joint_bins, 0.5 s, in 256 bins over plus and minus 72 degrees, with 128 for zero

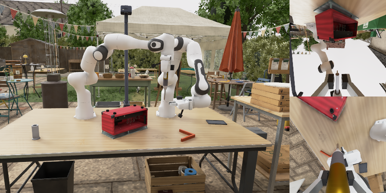R joints 38 34 35 66 -19 87 -177, 405 254 1152, -1 -2 -100, -91 40 0, 34. L joints -51 15 28 147 60 90 21, 409 299 955, -8 -99 -7, 100 -8 0, 14. Camera 1767 -81 1281, -97 14 -19, 13 99 2

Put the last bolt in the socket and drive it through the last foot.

103 90 134 180 146 109 117 76 126 102 121 123 106 116 144 45
